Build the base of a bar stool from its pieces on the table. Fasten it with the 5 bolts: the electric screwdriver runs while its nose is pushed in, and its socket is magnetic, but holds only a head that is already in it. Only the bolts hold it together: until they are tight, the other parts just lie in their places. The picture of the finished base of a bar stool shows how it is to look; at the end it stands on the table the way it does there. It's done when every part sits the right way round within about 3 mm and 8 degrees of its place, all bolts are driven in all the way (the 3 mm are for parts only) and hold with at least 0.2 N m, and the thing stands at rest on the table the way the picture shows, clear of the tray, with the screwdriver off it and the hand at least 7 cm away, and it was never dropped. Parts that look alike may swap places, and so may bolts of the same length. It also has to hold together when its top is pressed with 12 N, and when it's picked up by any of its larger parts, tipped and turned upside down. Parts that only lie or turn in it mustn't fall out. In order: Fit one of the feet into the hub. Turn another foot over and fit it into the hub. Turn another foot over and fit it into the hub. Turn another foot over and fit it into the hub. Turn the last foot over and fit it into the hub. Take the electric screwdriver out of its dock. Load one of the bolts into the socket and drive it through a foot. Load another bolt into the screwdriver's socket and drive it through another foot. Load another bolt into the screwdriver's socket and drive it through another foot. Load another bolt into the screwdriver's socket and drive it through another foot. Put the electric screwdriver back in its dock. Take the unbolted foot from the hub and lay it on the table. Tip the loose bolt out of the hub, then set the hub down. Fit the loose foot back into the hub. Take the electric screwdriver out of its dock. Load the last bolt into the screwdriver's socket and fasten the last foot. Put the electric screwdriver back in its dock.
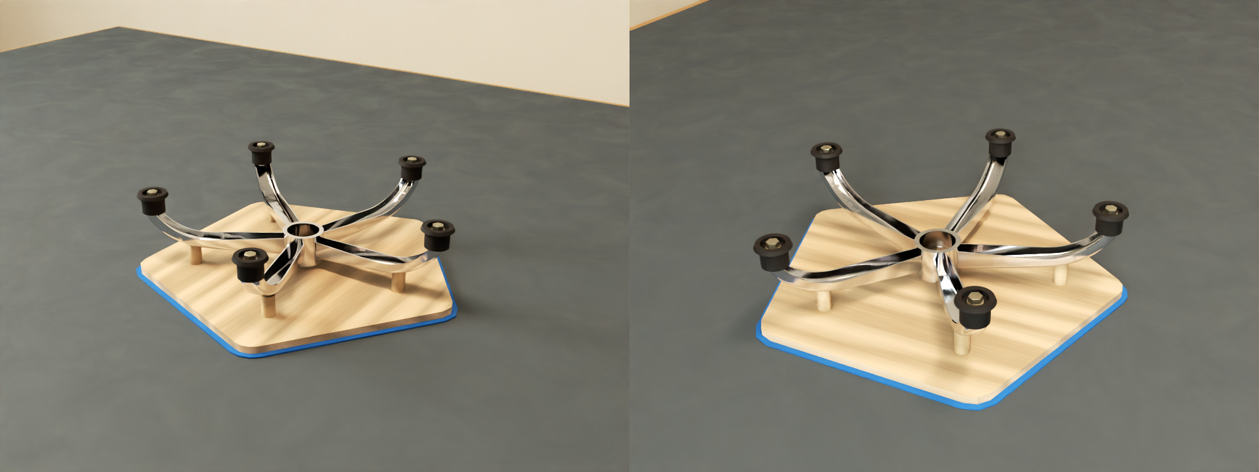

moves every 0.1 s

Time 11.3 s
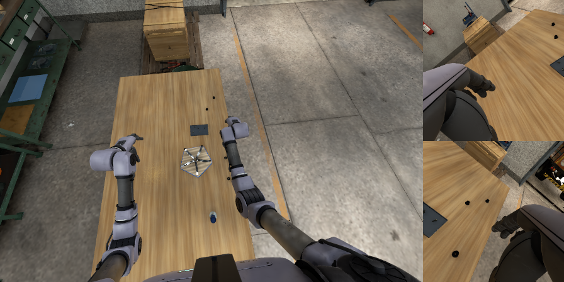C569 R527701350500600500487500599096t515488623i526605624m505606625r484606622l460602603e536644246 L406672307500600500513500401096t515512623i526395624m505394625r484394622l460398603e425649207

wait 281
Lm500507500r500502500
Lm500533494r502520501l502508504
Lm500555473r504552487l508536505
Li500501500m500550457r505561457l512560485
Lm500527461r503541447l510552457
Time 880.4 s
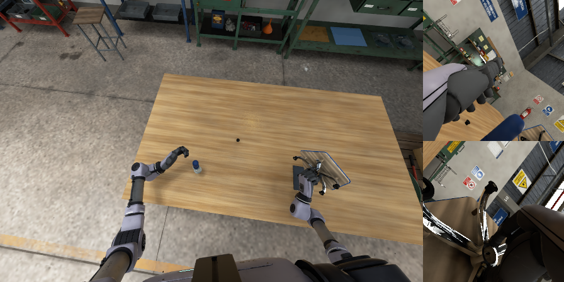C569 R640682277581472551442469575008t514530623i522561626m505545563r488543556l472540551e611636188 L472679290597492477479520404000t565404579i524419605m505416611r486422606l467431591e432651208

R501501500503498509500
R502501499503498509500
R502502499503498508500i497467482
R502502500503499507500
R501501501502499505500
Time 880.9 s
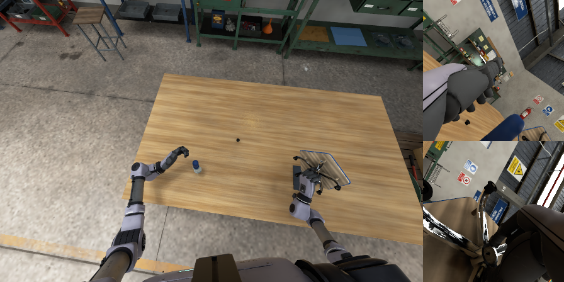C569 R640684277583481553445457571008t514530623i522561626m505545563r488543556l472540551e610636188 L472678290597492477479520404000t565404579i524419605m505416611r486422606l467431591e432651208

R501500500501499503500
hold
Rt507531487
R500499501
hold
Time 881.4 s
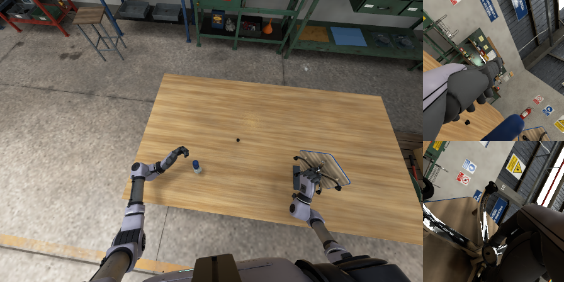C569 R640684277583483553445455571008t515530623i522561626m505545563r488543556l472540551e610636188 L472678290597492477479520404000t565404579i524419605m505416611r486422606l467431591e432651208

hold
hold
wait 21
Rt505531487
hold
hold
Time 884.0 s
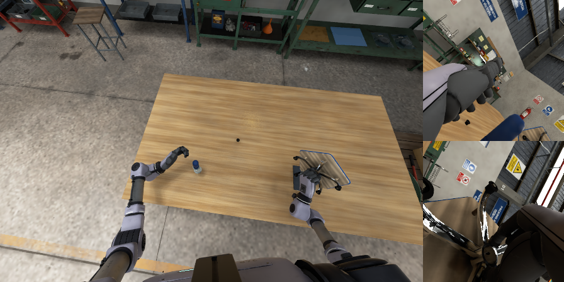C569 R640684277583483553445455571008t514530623i522561626m505545563r488543556l472540551e610636188 L472678290597492477479520404000t565404579i524419605m505416611r486422606l467431591e432651208

Rt506531487
hold
hold
Rt507531487
hold
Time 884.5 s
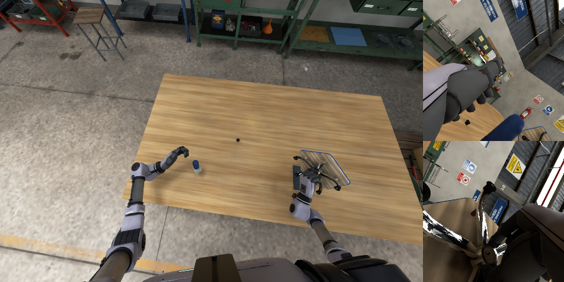C569 R640684277583483553445455571008t514530623i522561626m505545563r488543556l472540551e610636188 L472679290597492477479520404000t565404579i524419605m505416611r486422606l467431591e432651208

hold
hold
hold
hold
hold
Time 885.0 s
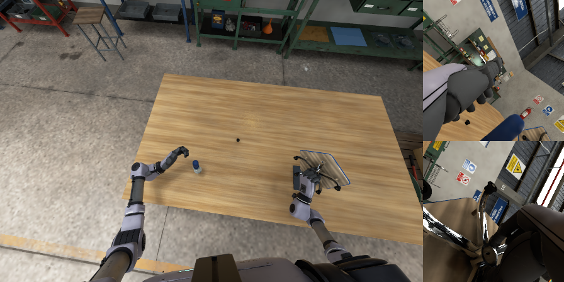C569 R640684277583483553445455571008t515530623i522561626m505545563r488543556l472540551e610636188 L472678290597492477479520404000t565404579i524419605m505416611r486422606l467431591e432651208

hold
hold
hold
hold
hold
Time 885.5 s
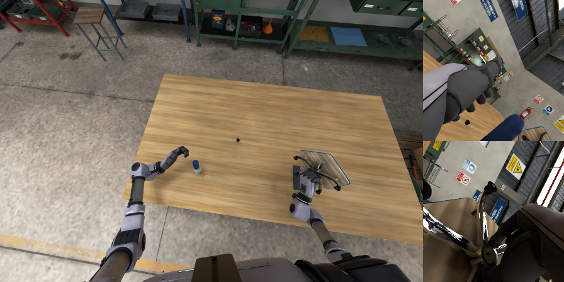C569 R640684277583483553445455571008t515530623i522561626m505545563r488543556l472540551e610636188 L472678290597492477479520404000t565404579i524419605m505416611r486422606l467431591e432651208

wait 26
Ri497466481
hold
hold
hold
R500499500500501501500
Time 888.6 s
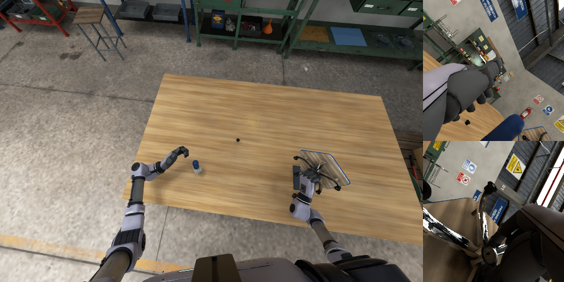C569 R640684277583483553445455571008t515530623i522561626m505545563r488543556l472540551e610636188 L472679290597492477479520404000t565404579i524419605m505416611r486422606l467431591e432651208

R499497500499501503500
R499496500498501507500
R500495500497502509500
R500495501496503511500
R499495501495503513500
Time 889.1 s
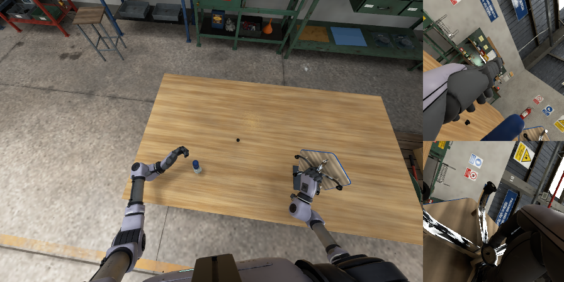C569 R640683277587499550456452575008t515530623i522561626m505545563r488543556l472540551e612633183 L472679290597492477479520404000t565404579i524419605m505416611r486422606l467431591e432651208

R497497502495503513500
R494499502495503514500
R491501503496503514500
R487502504495503514500
R484503505495503513500
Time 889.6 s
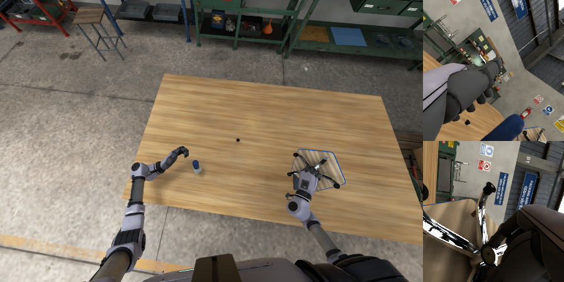C569 R636684278586526544473450582008t515529623i522560626m505545563r488543556l472540551e612630177 L472679290597492477479520404000t565404579i524419605m505416611r486422606l467431591e432651208

R481503506495503513500
R478504507496503513500t506531487
R476504508496503513500
R473506509495503514500
R472506509495502513500
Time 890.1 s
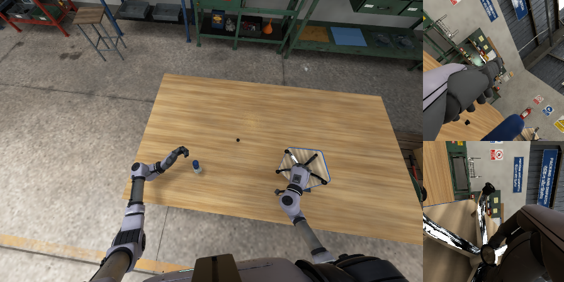C569 R623688282579550535490453588008t514529623i522560625m505545563r488543556l472540551e604634175 L472678290597492477479520404000t565404579i524419605m505416611r486422606l467431591e432651208

R472506509496502512500
R472506508496502511500
R472507508496503512500
R472508507496503512500
R473508508496502511500
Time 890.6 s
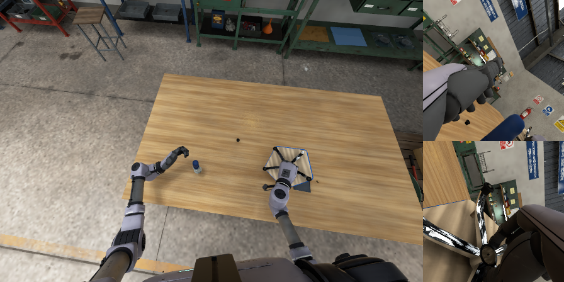C569 R608693286568568527504460591008t514529623i522560625m505545563r488543556l472540551e588642175 L472678290597492477479520404000t565404579i524419605m505416611r486422606l467431591e432651208

R474508508496502511500
R475509508496503512500
R475510508496503513500
R477510507495502512500
R478511507495503513500
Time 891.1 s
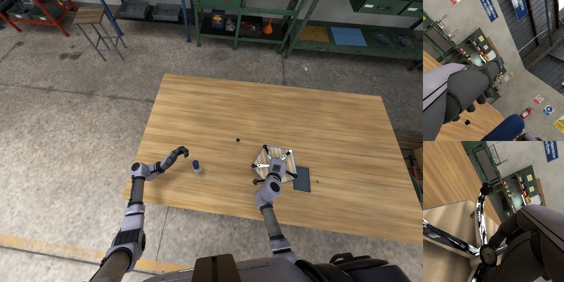C569 R594700290552583518516470594008t514529623i522560625m505545563r488543556l472540551e572647179 L472678290597492477479520404000t565404579i524419605m505416611r486422606l467431591e432651208

R480512507495503513500
R482512507495503514500
R485512507495503514500
R489512505495503513500t507531487
R492511504496503512500
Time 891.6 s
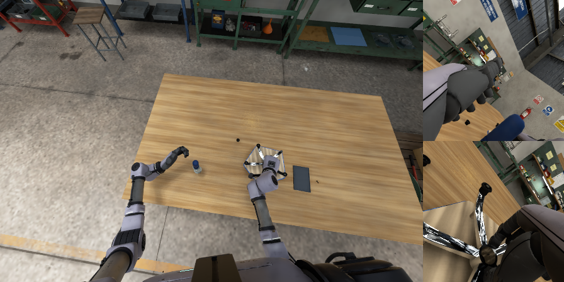C569 R585707292531595508527484595008t514529623i522560625m505545563r488543556l472540551e565650185 L472678290597492477479520404000t565404579i524419605m505416611r486422606l467431591e432651208

R494508503496503510500
R497504502497501507500
R498501502
R500500500500500501500
R500499500500501501500
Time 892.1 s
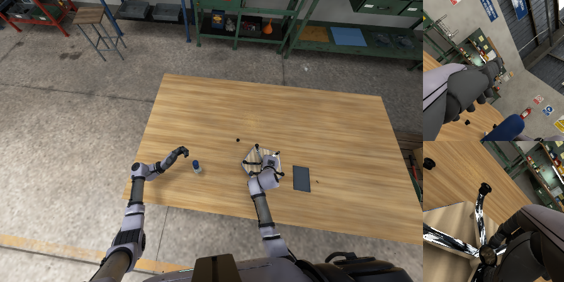C569 R584710293523597504530489595008t514529623i522560625m505545563r488543556l472540551e565651188 L472679290597492477479520404000t565404579i524419605m505416611r486422606l467431591e432651208

R500499500
hold
Rt508531487
hold
hold
hold
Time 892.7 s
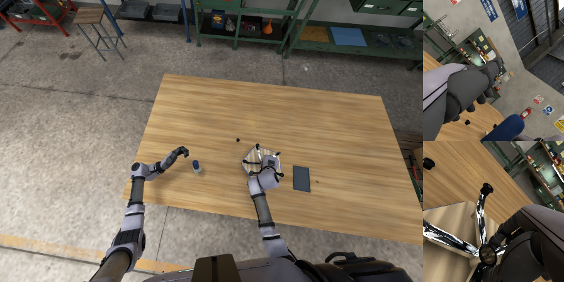C569 R584710293522597504531489595008t515529623i522560625m505545563r488543556l472540551e565651188 L472679290597492477479520404000t565404579i524419605m505416611r486422606l467431591e432651208

hold
hold
Rt506531487
hold
hold
hold
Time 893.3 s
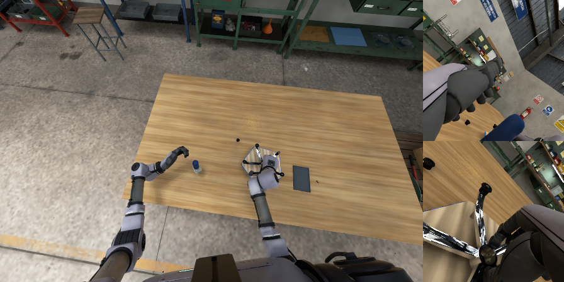C569 R584710293522597504531489595008t514529623i522560625m505545563r488543556l472540551e565651188 L472679290597492477479520404000t565404579i524419605m505416611r486422606l467431591e432651208

hold
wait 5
Rt508531487
hold
hold
hold
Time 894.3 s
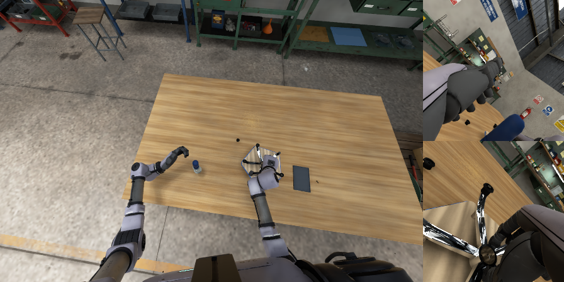C569 R584710293522597504531489595008t515529623i522560625m505545563r488543556l472540551e565651188 L472679290597492477479520404000t565404579i524419605m505416611r486422606l467431591e432651208

Rt506531487
hold
hold
hold
hold
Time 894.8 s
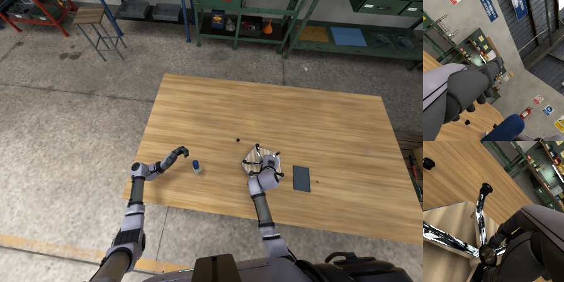C569 R584710293522597504531489595008t515529623i522560625m505545563r488543556l472540551e565651188 L472679290597492477479520404000t565404579i524419605m505416611r486422606l467431591e432651208

hold
hold
hold
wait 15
R500499501500500501500
R500500501500500502500
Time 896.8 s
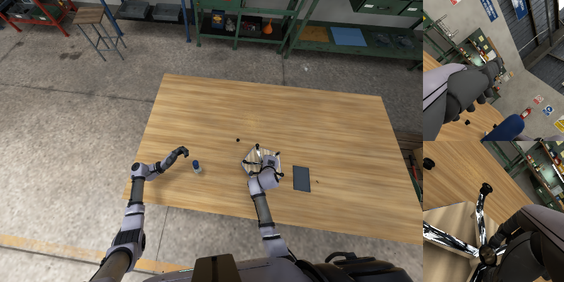C569 R583710293522598504531490595008t515529623i522560625m505545563r488543556l472540551e565651188 L472679290597492477479520404000t565404579i524419605m505416611r486422606l467431591e432651208

R501502501500500503500
R501504501500500505500
R501504501501501506500
R501504501501501506500
R501504500500500506500
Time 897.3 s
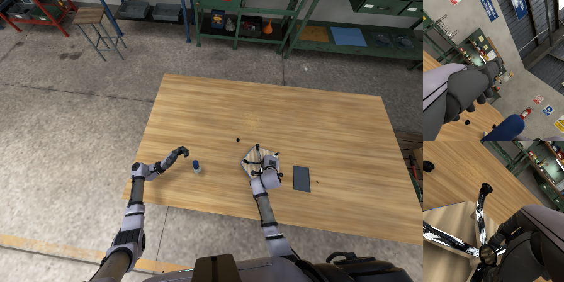C569 R584712293514599504532491594008t515529623i522560625m505545563r488543556l472540551e568651189 L472679290597492477479520404000t565404579i524419605m505416611r486422606l467431591e432651208

R500504500500500506500
R500502500
R501501500500500503500
hold
hold
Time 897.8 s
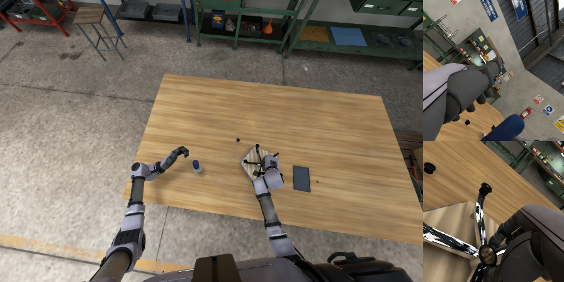C569 R584714293507600504533494594008t514529623i522560625m505545563r488543556l472540551e571651189 L472679290597492477479520404000t565404579i524419605m505416611r486422606l467431591e432651208

hold
hold
hold
hold
hold
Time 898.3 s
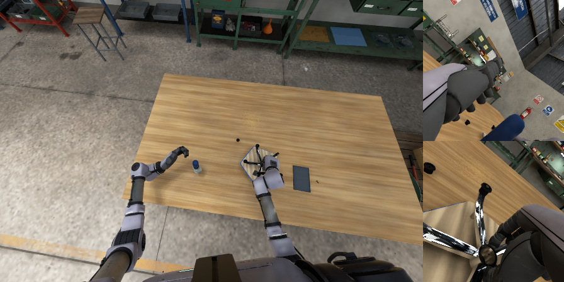C569 R584714293507600504533494594008t514529623i522560625m505545563r488543556l472540551e571651189 L472679290597492477479520404000t565404579i524419605m505416611r486422606l467431591e432651208

hold
hold
hold
hold
hold
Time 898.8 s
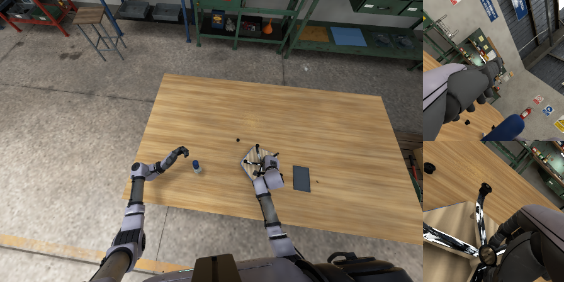C569 R584714293507600504533494594008t514529623i522560625m505545563r488543556l472540551e571651189 L472679290597492477479520404000t565404579i524419605m505416611r486422606l467431591e432651208

hold
hold
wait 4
Rt508531487
hold
hold
